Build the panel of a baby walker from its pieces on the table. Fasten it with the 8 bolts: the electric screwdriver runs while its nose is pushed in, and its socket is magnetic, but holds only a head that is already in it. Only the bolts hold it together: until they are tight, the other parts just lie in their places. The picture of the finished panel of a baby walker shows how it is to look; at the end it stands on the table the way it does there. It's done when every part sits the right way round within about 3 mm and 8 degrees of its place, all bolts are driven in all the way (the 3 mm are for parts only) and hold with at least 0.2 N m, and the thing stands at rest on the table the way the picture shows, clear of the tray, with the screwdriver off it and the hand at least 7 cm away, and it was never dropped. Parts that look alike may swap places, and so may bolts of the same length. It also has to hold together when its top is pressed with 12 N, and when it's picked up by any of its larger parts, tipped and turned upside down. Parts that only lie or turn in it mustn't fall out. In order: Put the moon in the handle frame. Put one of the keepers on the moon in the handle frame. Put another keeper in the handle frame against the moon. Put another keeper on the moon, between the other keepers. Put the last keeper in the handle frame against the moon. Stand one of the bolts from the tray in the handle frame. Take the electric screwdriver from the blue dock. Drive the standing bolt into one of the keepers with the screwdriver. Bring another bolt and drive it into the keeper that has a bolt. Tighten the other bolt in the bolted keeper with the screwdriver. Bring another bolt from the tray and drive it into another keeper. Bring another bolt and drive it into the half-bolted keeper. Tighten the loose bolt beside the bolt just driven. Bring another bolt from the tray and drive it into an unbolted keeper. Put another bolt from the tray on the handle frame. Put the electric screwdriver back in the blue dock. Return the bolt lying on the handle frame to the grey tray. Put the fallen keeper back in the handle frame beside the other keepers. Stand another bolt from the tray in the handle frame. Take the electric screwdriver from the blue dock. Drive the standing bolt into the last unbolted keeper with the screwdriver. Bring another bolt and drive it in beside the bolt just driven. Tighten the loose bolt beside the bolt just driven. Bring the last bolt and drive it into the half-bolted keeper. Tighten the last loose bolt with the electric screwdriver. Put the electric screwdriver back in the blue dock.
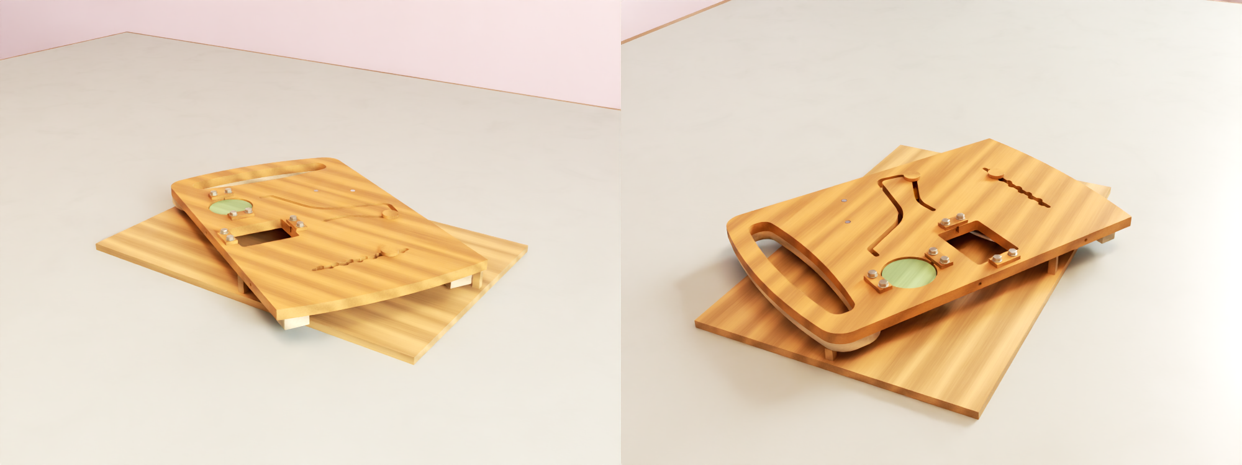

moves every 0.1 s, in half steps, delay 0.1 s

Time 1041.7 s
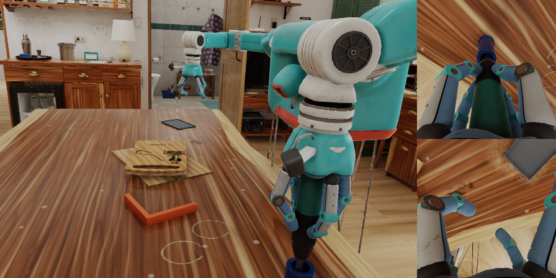C517 R481556585500600500585500553040t500473611i597500608m500527611r408500612e530501639 L529554345499600500401499485024t500519622i517500622m500481623r479500623e597475358

L502514499t499472481i464502472m496538471r540502469
L500504500t499472481i464502472m496538471r540502469
L500498500t499472481i464502472m496538471r540502469
Lt499472481i464502472m496538471r540502469
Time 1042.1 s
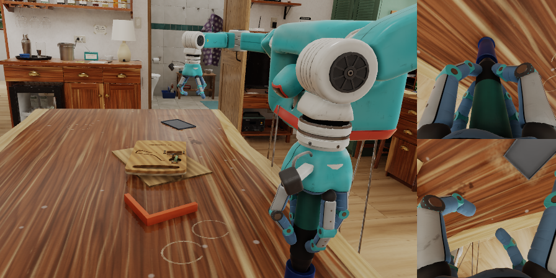C517 R481556586500600500585500553040t500473611i597500608m500527611r408500612e530501639 L529558345499600500401499485024t500518622i517500622m500481623r479500623e595476358

Lt499472481i464502472m496538471r540502469
Lt499472481i464502472m496538471r540502469
Lt499472481i464502472m496538471r540502469
Lt499472481i464502472m496538471r540502469
L503498501t499472481i464502472m496538471r540502469
L502500499t499472481i464502472m496538471r540502469
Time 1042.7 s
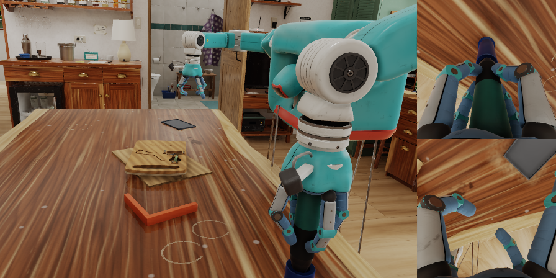C517 R481556585500600500585500553040t500473611i597500608m500527611r408500612e530501639 L529558345499600500401499485024t500518622i517500622m500481623r479500623e595476358

L502502499t499472481i464502472m496538471r540502469
L500502500t499472481i464502472m496538470r540502469
L500494500t499472481i464502472m496538470r540502469
Lt499472481i464502472m496538470r540502469
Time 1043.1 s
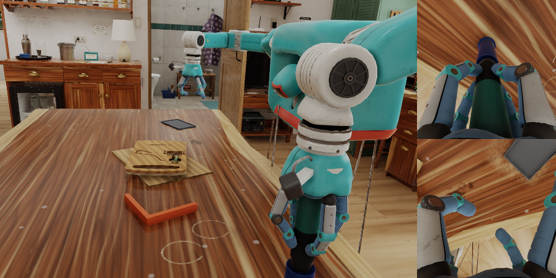C517 R481556586500600500585500553040t500473611i597500608m500527611r408500612e530501639 L529559345499600500401499485024t500518622i517500622m500481623r479500623e595476358

Lt499472481i464502472m496538471r540502469
Lt499472481i464502472m496538471r540502469
Lt499472481i464502472m496538471r540502469
Lt499472481i464502472m496538471r540502469
Lt499472481i464502472m496538471r540502469
Lt499472481i464502472m496538471r540502469
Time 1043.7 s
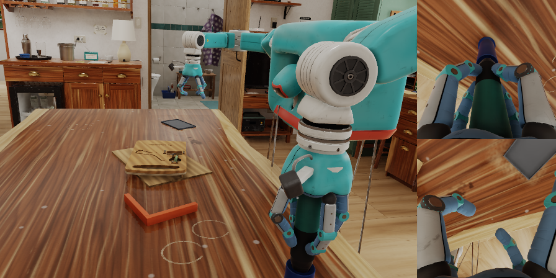C517 R481556585500600500585500553040t500473611i597500608m500527611r408500612e530501639 L529558345499600500401499485024t500518622i517500622m500481623r479500623e595476358

Lt499472481i464502472m496538471r540502469
Lt499472481i464502472m496538471r540502469
Lt499472481i464502472m496538471r540502469
Lt499472481i464502472m496538471r540502469
Lt499472481i464502472m496538471r540502469
L500496500t499476484i468502477m498534476r536502475
Lt500489495i485501493m498516493r517501493
Lt500501500i500500501m500500501r500500501
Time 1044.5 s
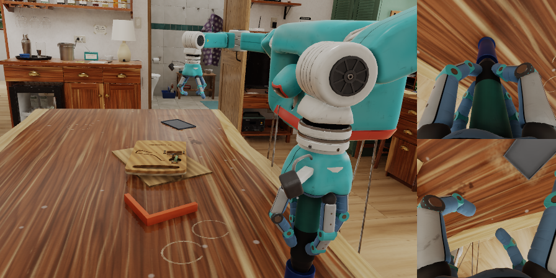C517 R481556586500600500585500553040t500473611i597500608m500527611r408500612e530501639 L529558345499600500401499485024t500519622i517500623m500481623r478500623e595476358

Lt500502500i502500500m500498500r498500500
Lt500503499i502500499m500497499r498500499
L502496499t500503499i503500499m500497499r497500499
Lt500510500i513500499m500489499r490500499
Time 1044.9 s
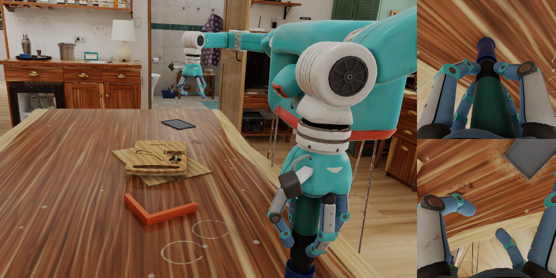C517 R481556585500600500585500553040t500473611i597500608m500527611r408500612e530501639 L529558345499600500401499485031t500522622i520500623m500478623r476500623e595476358

Lt500518501i520500500m500482500r483500500
Lt500516501i519500501m500483500
hold
Li506500500
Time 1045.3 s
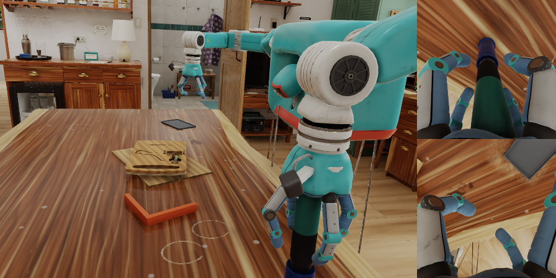C517 R481556586500600500585500553040t500473611i597500608m500527611r408500612e530501639 L529558344499600499401499485064t500539623i538500623m500462623r461500623e595476358

hold
hold
hold
hold
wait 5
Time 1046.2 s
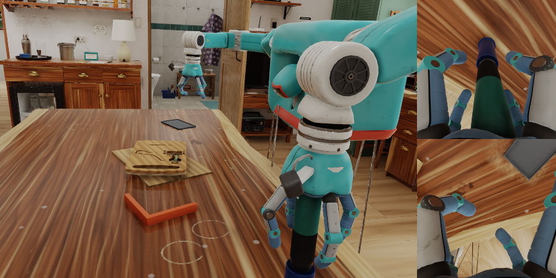C517 R481556586500600500585500553040t500473611i597500608m500527611r408500612e530501639 L529558344499600500401499485069t500541623i542500623m500459623r459500623e595476358

hold
L501484502
L503466501
L502444499
L501428497
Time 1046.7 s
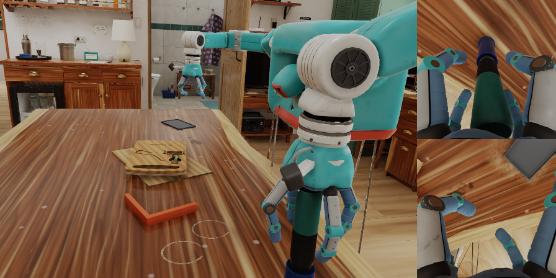C517 R481556586500600500585500553040t500473611i597500608m500527611r408500612e530501639 L529554345499600500401499485069t500541623i542500623m500459623r459500623e597475359

L501420497
L502420499
L503426501
L501436502
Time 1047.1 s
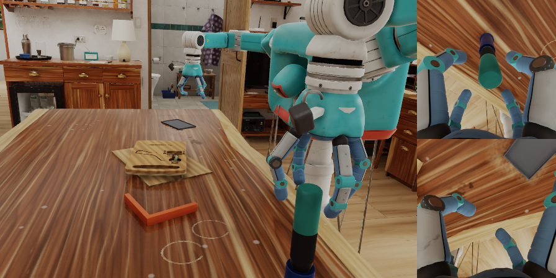C517 R481556586500600500585500553040t500473611i597500608m500527611r408500612e530501639 L529539344498600499401498485069t500541623i542500623m500459623r459500623e600473360

L500452500
L502468499
L502484499
hold
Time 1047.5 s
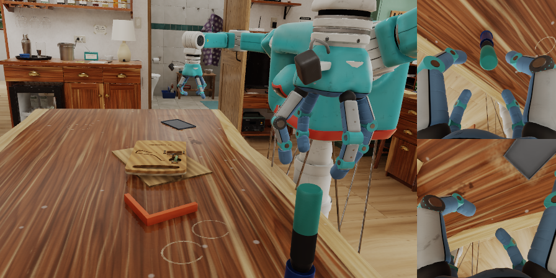C517 R481556586500600500585500553040t500473611i597500608m500527611r408500612e530501639 L529529344499600500401498485069t500541623i542500623m500459623r459500623e601472360

hold
hold
hold
hold
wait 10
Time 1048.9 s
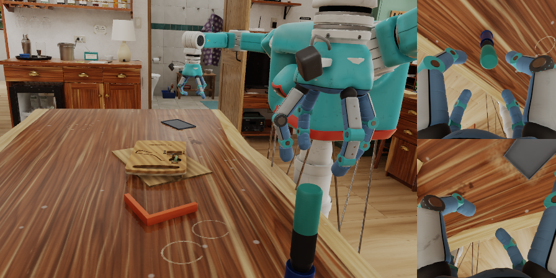C517 R481556586500600500585500553040t500473611i597500608m500527611r408500612e530501639 L529528344499600500401499485069t500541623i542500623m500459623r459500623e601472360

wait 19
Rr497500497
Rt500495505m500505505
Rt500481512m500520512
Rt500468513m500531513r495500495
Rt500462506m500536507r494500495
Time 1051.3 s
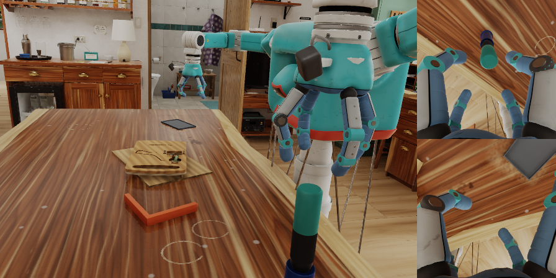C517 R481556586500600500585500553063t500461620i597500608m500538620r408500612e530501639 L529528344499600500401499485069t500541623i542500623m500459623r459500623e601472360

hold
Rt500485498m500517498r497500497
hold
Rr499500499
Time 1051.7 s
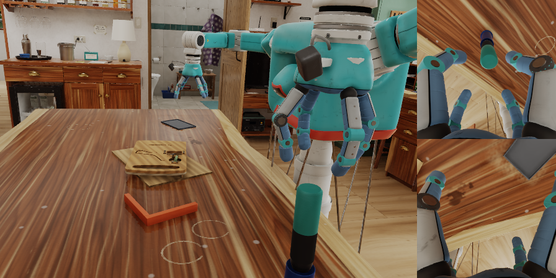C517 R481556586500600500585500553126t500428623i597500608m500570624r405500609e530501639 L529528344499600500401499485069t500541623i542500623m500459623r459500623e601472360

Rr498500498
Rr498500498
Rr497500497
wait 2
Rt500503500m500498500r498500498
R501498496t500505500m500495500r498500498
R501500489t500503501m500498501
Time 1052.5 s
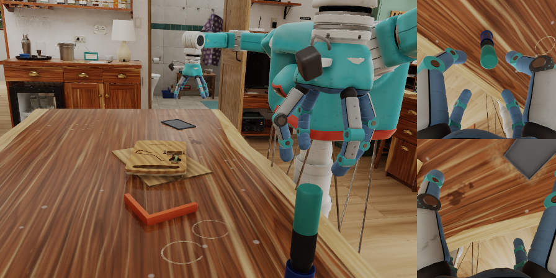C517 R481556585500600500585500553126t500429623i597500608m500571623r406500611e530501639 L529528344499600500401499485069t500541623i542500623m500459623r459500623e601472360

R501504483500502500500t500505501i498500502m500493502r498500499
R501504477500504500500t500507502i495500504m500489503r501500501
R500504475500504500500t500509502i495500504m500485503r504500503
R498504473t500505501i495500504m500491501r505500504
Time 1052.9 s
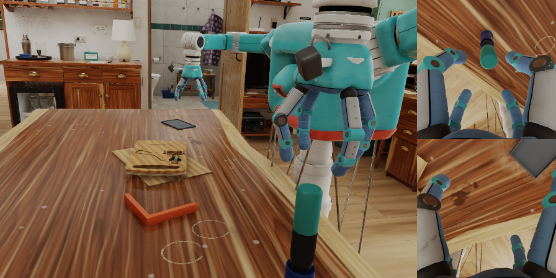C517 R481558581500600500586500551109t500437625i593500612m500560626r407500612e526504637 L529528344499600500401499485069t500541623i542500623m500459623r459500623e601472360

R498504473500502500500t500505500i495500504m500493500r505500504
R498504473500504500500i495500504r505500504
R499504471500504500500t500505499i494500504m500495499r506500504
R499504465500504500500t500504499i494500504m500496499r504500503
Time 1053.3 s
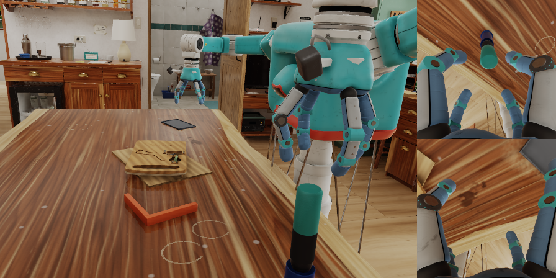C517 R480559575500600500587500549097t500442625i588500615m500553626r412500616e523507634 L529528344499600500401499485069t500541623i542500623m500459623r459500623e601472360

R500506454500506500500t500506499i494500504m500494499
R498510444500508500500t500506499i494500503m500495498r502500501
R496516430500512500500t500508499i497500502m500492498r501500500
R497520415500514500500t500510499i498500501m500490498
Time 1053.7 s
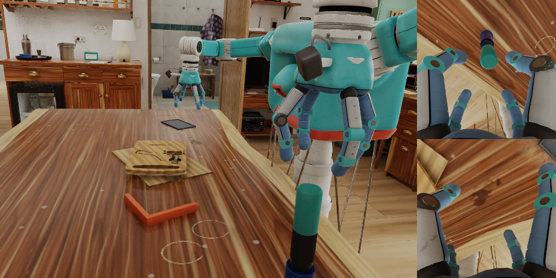C517 R480562564500600500590500544083t500450624i581500620m500546625r416500618e516511628 L529528344499600500401499485069t500541623i542500623m500459623r459500623e601472360

R494520405501516502500t500511499i498500501m500488498r502500501
R493520403501516502500t500511499i499500501m500489498r505500503
R495522403498516501500t500513498i499500501m500487497
R496524400498516501500t500512498i499500500m500488497
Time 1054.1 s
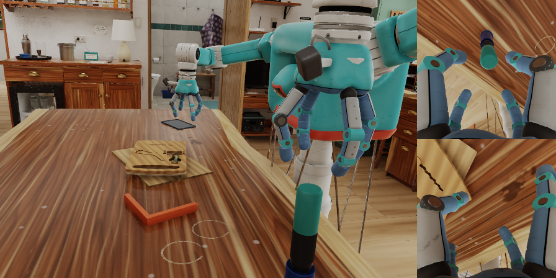C517 R478567543500600501594500533056t500463623i580500620m500533622r419500620e504519613 L529528344499600500401499485069t500541623i542500623m500459623r459500623e601472360

R493526397500518500500t500510498i503500498m500489498
R490524398500518500500t500508499i502500498m500491499
R491522402500516500500t500506499i499500500m500493499
R493520403499516503500t500506499i498500501m500494499
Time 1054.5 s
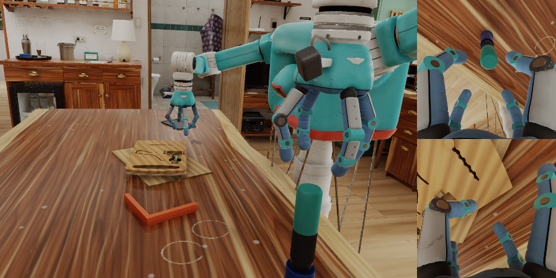C517 R476574518501600501598499519029t500477621i580500620m500520620r422500621e495527587 L529528344499600500401499485069t500541623i542500623m500459623r459500623e601472360

R495520403499514503500t500505499i496500502m500494499
R493520403500512500500t500505499
R494518411500510500500t500504500m500496500
R495516422499508503500t500503500m500496499
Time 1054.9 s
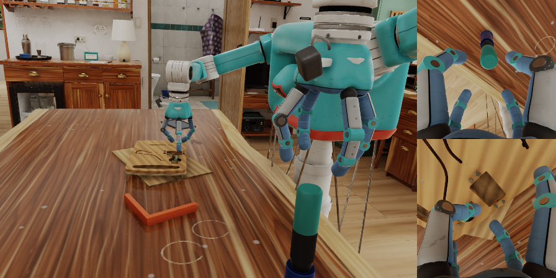C517 R474579497501600501600499509018t500483620i577500622m500514619r422500621e493528566 L529528344499600500401499485069t500541623i542500623m500459623r459500623e601472360

R498510444499506503500t500503500i499500500m500496499
R499504465t500503500i499500500m500496499
R500500481t500503500
Rt500503500m500497500 L501496502
